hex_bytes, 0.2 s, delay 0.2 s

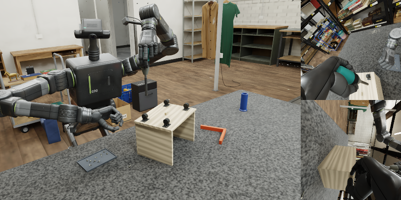R -142 451 877, 81 52 -27, 42 -19 89, 1, tips 18 35 107, 19 59 108, 6 44 74, -10 40 66, -21 39 60. L -31 200 951, 0 100 0, 10 0 100, 29, tips 16 -23 125, 24 -67 125, 6 -67 125, -10 -43 56, -22 -42 51. Base. Camera 600, -2 35 94, 100 4 0

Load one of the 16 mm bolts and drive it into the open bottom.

808745914922A2E9ADFC78008008008008008008008008008008008008008008007FC8047FF8098037F9D9F800800800800800800800800800800800800800800800800800800
